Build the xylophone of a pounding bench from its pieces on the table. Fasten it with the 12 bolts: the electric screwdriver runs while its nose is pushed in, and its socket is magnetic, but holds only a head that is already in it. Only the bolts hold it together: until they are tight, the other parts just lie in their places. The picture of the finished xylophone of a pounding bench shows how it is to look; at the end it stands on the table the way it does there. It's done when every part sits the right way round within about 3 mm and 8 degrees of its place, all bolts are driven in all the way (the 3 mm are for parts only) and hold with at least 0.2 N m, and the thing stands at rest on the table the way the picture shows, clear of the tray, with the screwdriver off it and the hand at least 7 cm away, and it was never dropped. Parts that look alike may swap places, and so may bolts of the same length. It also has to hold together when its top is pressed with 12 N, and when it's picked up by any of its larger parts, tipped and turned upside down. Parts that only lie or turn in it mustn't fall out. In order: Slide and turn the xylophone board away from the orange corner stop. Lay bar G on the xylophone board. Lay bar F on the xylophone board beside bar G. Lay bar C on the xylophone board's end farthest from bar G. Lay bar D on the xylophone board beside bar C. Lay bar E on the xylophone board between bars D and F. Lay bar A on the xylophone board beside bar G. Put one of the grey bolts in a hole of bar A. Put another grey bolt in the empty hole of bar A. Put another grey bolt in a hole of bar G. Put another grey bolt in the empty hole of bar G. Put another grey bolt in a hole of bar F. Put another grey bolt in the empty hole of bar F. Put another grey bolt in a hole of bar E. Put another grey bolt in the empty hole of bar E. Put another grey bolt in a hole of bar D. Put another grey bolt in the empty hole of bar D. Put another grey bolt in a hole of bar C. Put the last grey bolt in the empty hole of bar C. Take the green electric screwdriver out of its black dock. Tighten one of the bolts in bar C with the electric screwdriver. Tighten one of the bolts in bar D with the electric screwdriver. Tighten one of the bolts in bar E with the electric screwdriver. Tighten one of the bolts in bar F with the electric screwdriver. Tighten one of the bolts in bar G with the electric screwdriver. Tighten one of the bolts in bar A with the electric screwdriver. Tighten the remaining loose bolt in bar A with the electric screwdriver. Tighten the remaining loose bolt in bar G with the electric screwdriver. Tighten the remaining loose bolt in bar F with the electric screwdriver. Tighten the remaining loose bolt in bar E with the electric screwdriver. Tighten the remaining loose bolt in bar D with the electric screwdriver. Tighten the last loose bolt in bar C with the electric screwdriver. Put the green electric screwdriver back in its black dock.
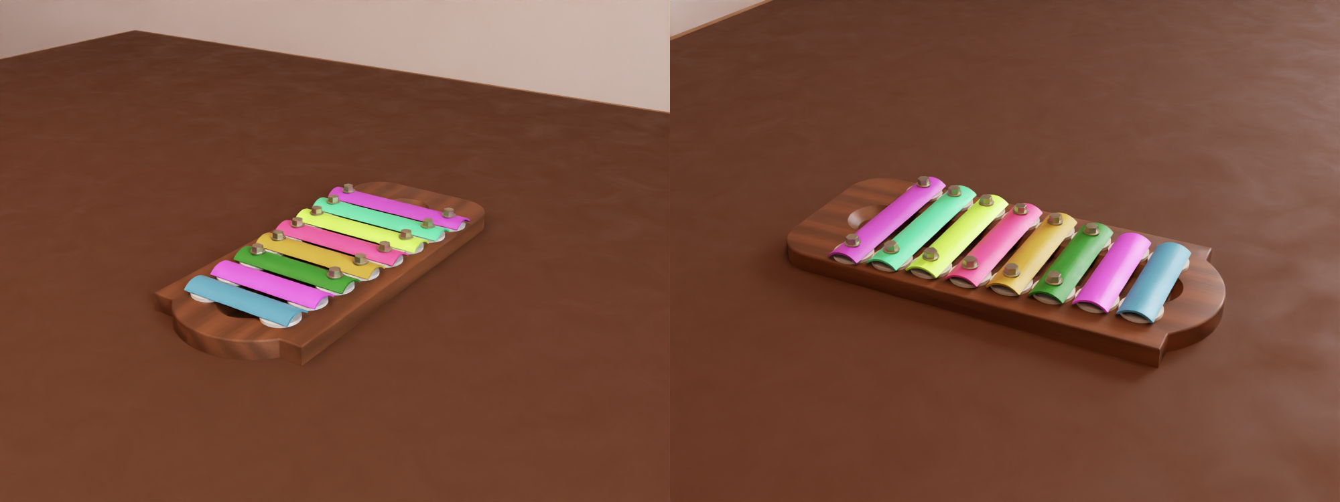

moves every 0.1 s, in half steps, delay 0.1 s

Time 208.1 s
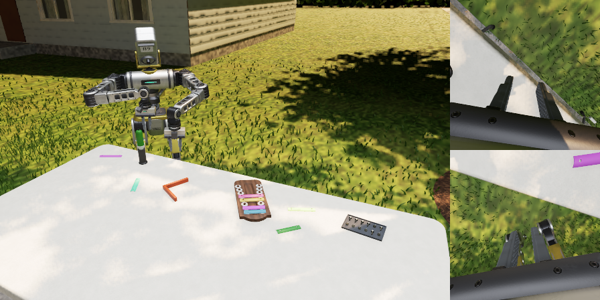C526 R379682696497600498400497498022e308633696 L422701658497600500600503501040e460635716

R522500501500494500500 L533500511500492500500 B520499460
R528500501500490500500 L541500514498492500500 B513500473
R534498501500488502500 L547498516498490500500 B506500488
R538498502500488502500 L553498517500488500500
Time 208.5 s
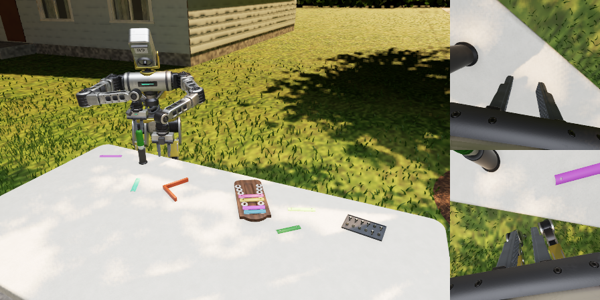C526 R375682688497600499400497504022e306633695 L416701647497600500600503495040e462634705

R532500502500490500500 L547498517500490500500
R520500501 L529500512500494500500
L512500505
R502500500
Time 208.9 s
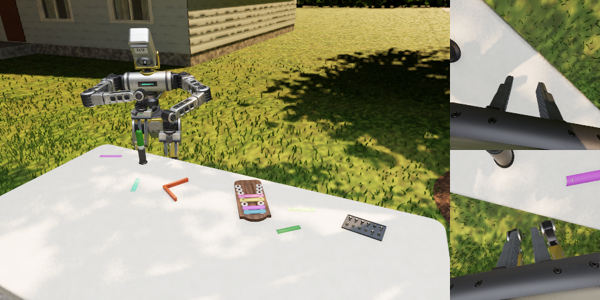C526 R381682689497600499400496498022e311633694 L424701651497600499600503502040e468634709

L500500500
R502500500500498500500 L502500500
hold
hold
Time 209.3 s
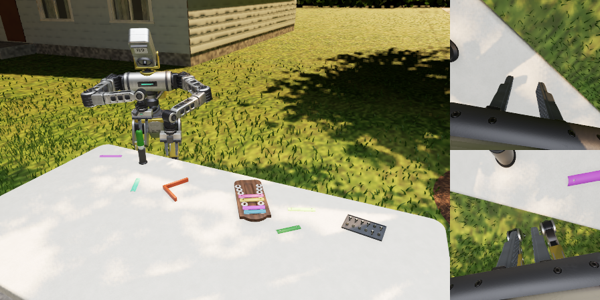C526 R381682688497600499400497497022e311633694 L425701650497600499600503502040e468634709

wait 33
R496502500 L500494500
R486504497500500500518 L500488502
R464510494 L495486510
R440518490500502500500 L489486521
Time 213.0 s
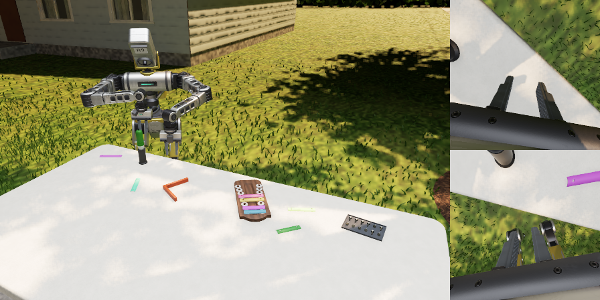C526 R379683688497600499400497497040e308634694 L425699651497600499600503502040e469633709

R421526485 L471492548
R409530483500502498500 L453502583
R405528482500502498500 L440506607500502498500
R407526481500502498500 L431504614
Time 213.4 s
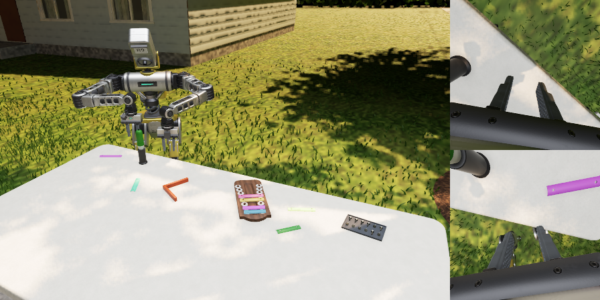C526 R361689685498600499400498499040e289637701 L417698665497600499600503502040e473632711

R407528479502502500500 L428504606502502500500
R407534477502502500500 L426506592502502500500
R403534478500504500500 L429506576
R399530482 L432506564502502498500e455500475
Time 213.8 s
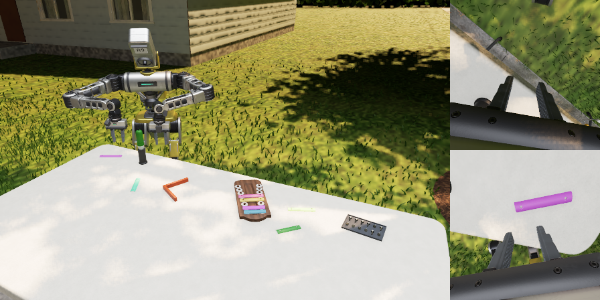C526 R340695680498600500400498500040e274639711 L401699686498600499600502500040e469633709

R401526480500502500500 L433508548
R405526476500502498500 L434510534500502500500
R415528477 L437510520500502500500
R427528484500502500500 L435504510
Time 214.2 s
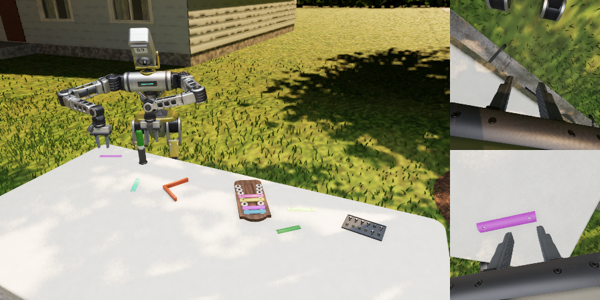C526 R319702675500600500400500502040e263639722 L387701696499600499600501499040e456634703

R450526491 L436504496500502500500
R474526496 L441506483
R490522497 L444506469500502500500
R498518500 L444506457
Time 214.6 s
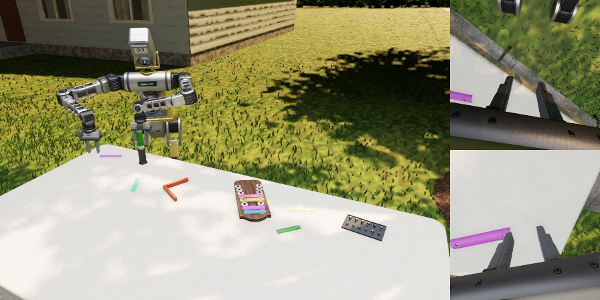C526 R309707674499600500400499503040e261640725 L373702694500600499600500498040e443636700

R502510502 L445506443500502500500
L450508429500502500500
L458506429500502500500
R500500500 L466506434
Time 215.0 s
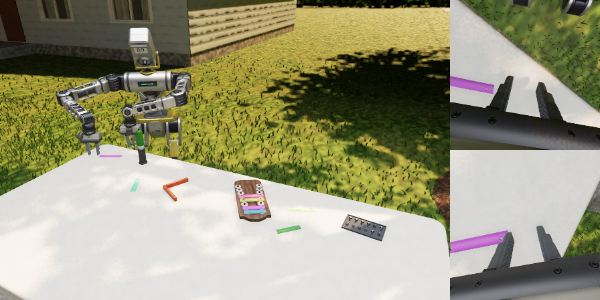C526 R309709674499600500400499503040e261641725 L361704681500600500600500496040e429638700

L477512453
L491522477
L500522492
L500516496
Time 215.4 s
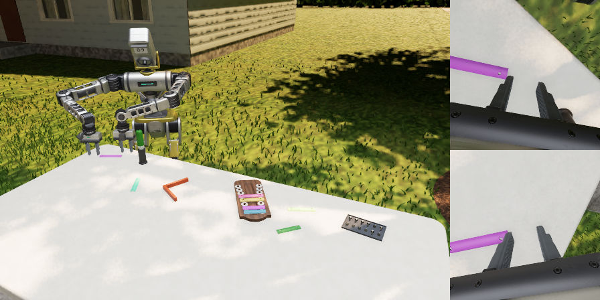C526 R309709674499600500400499503040e261641725 L357707673500600500600500496040e423640701

L500510498
hold
hold
L500500500
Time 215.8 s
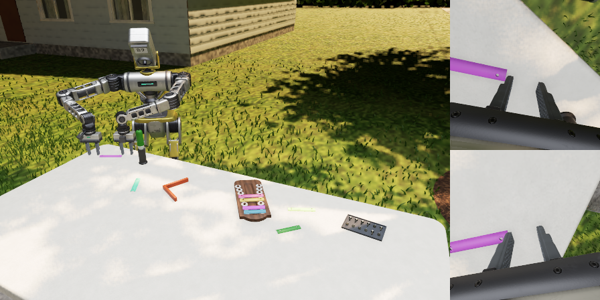C526 R309709674499600500400499503040e261641725 L357709672500600500600500496040e423641701

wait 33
R498502502 L500504502500502500500
R496504504 L502508502
R498508504 L502510502
R500510502 L500510500
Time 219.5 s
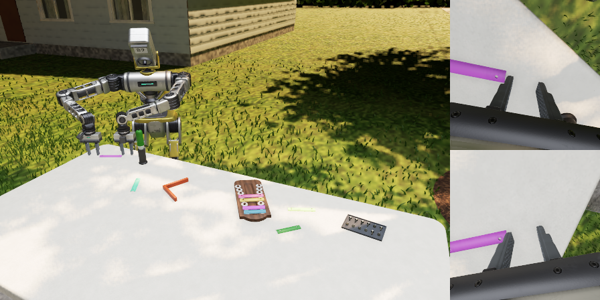C526 R309710674499600500400499503040e261641726 L358710673500600500600500495040e423641701

R500512502 L500512500
R498510502500502500500 L500512502
R500506500 L496506502
R502502498 L494502502
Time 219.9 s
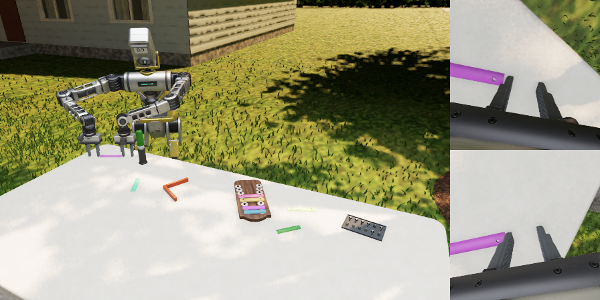C526 R309712675499600500400499504040e261641726 L357713673500600500600500495040e422642701

R506500498 L492500500
R508498500 L492500500
R508498500 L492500500
R510498501 L490500499
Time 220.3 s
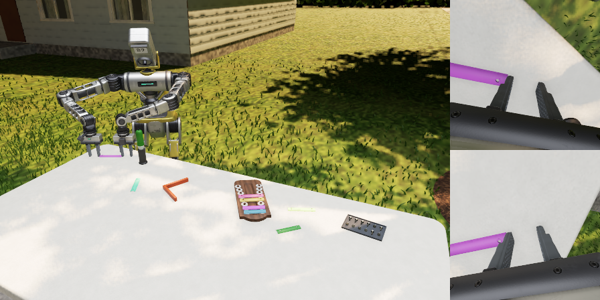C526 R310712674499600500400499504039e262642725 L356713673501600500600499495040e421642702

hold
hold
hold
hold
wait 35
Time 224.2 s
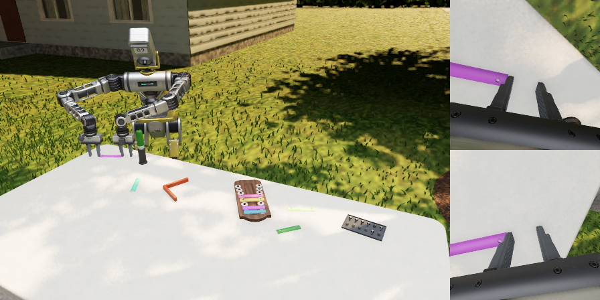C526 R310712674498600500400498504039e262642725 L356713673501600500600499495039e420642702

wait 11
R510496501 L490498503
R510490501 L490490503
R510478501 L490478503
R510458501 L490458503
R512446499e496476500 L494444504
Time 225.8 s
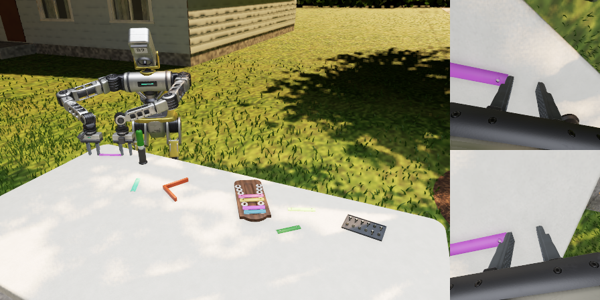C526 R310707675498600500400498504039e261640725 L356708673502600500600498495039e421640701

R522446497 L504444504
R534450500 L516448507
R550448503 L527446510
R560442508 L537438512
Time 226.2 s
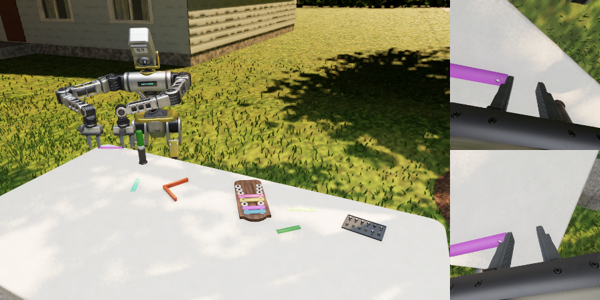C526 R315696675498600500400498504039e263636723 L361697674502600499600498496039e428633700

R564438510 L543434515
R564436510 L543434517
R563434512 L541434514
R561434512 L539436512
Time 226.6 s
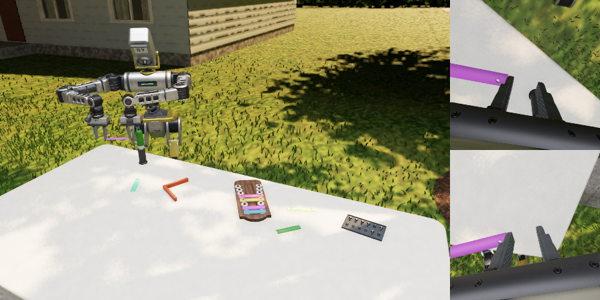C526 R327681677497600500400497504038e267633717 L374681676502600499600498496039e440626700

R555442511 L531442510
R548452509 L522454507
R534470508 L510470507
R522484505498498494500 L500484506
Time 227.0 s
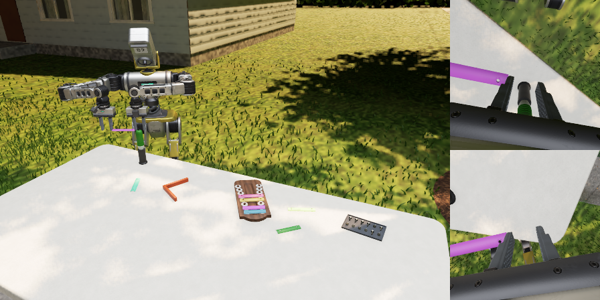C526 R334673679497600500400497504038e272629712 L380673677502600499600498495039e447621701

L492492504
hold
R512498499
hold
hold
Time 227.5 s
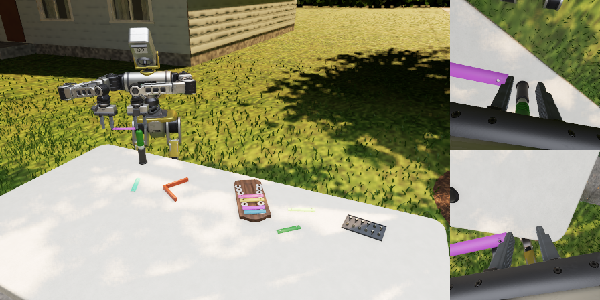C526 R334672679498600500400498504038e272629712 L380672677502600500600498495039e448621701

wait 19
B500500502
R518498499 L494498502500498504500 B498500511
R530498494500494496500e515492487 L508498502500496504500 B495500524
R545498489500488496500 L522498506500492506500 B493500538
